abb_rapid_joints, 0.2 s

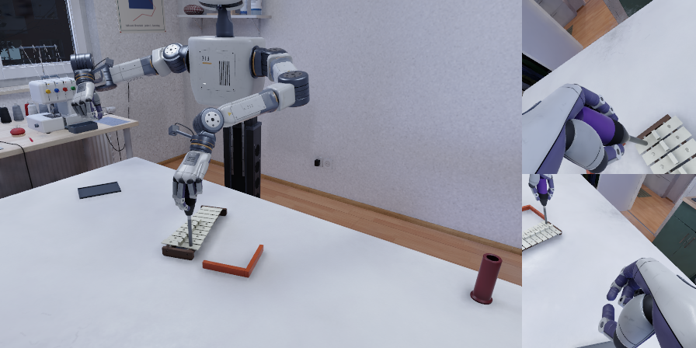R joints 46 66 -35 112 84 -68 22, 521 -262 291, -11 30 -95, 94 34 0, 0, tips 17 37 106, 19 58 108, 6 44 74, -10 40 66, -22 39 59. L joints 82 32 -94 66 61 -50 45, 743 217 167, 0 1 -100, -100 1 0, 27, tips 14 -23 124, 23 -65 125, 7 -65 126, -10 -44 56, -22 -42 51. Torso joints 726. Base. Camera 1510 714 617, -87 -33 -38, -36 93 1
T_ROB_R: MoveAbsJ [46.3,66.1,-35.3,111.7,84.0,-67.7,21.9], vmax, fine, tool0;
T_ROB_R: g_MoveTo 0.0;
T_ROB_R: Set_thumb [17.3,36.7,106.1];
T_ROB_R: Set_index [18.7,57.7,107.7];
T_ROB_R: Set_middle [6.2,43.5,73.9];
T_ROB_R: Set_ring [-10.0,40.1,66.0];
T_ROB_R: Set_little [-21.5,39.0,59.1];
T_ROB_L: MoveAbsJ [81.9,32.2,-94.2,65.7,60.7,-50.4,44.9], vmax, fine, tool0;
T_ROB_L: g_MoveTo 27.5;
T_ROB_L: Set_thumb [14.5,-22.6,123.8];
T_ROB_L: Set_index [23.3,-65.1,125.4];
T_ROB_L: Set_middle [7.1,-65.0,125.7];
T_ROB_L: Set_ring [-10.2,-43.7,56.3];
T_ROB_L: Set_little [-21.6,-41.8,50.5];
Set_torso [725.9];
Set_base [0.0,0.0,0.0];

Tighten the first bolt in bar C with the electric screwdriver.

T_ROB_R: MoveAbsJ [45.7,66.4,-35.2,111.9,84.0,-67.2,21.8], vmax, fine, tool0;
T_ROB_R: g_MoveTo 0.4;
T_ROB_R: Set_thumb [17.3,36.9,106.3];
T_ROB_R: Set_index [18.6,57.0,107.7];
T_ROB_R: Set_middle [6.4,43.5,73.7];
T_ROB_R: Set_ring [-10.0,40.1,66.3];
T_ROB_R: Set_little [-21.4,39.3,58.9];
T_ROB_L: MoveAbsJ [82.6,31.7,-95.3,65.9,60.1,-51.6,48.4], vmax, fine, tool0;
T_ROB_L: g_MoveTo 12.4;
T_ROB_L: Set_thumb [16.1,-57.5,110.3];
T_ROB_L: Set_index [21.3,-49.4,119.4];
T_ROB_L: Set_middle [6.4,-51.7,120.4];
T_ROB_L: Set_ring [-10.1,-43.5,55.9];
T_ROB_L: Set_little [-21.2,-41.6,51.2];
Set_torso [728.5];
Set_base [0.0,0.2,0.0];
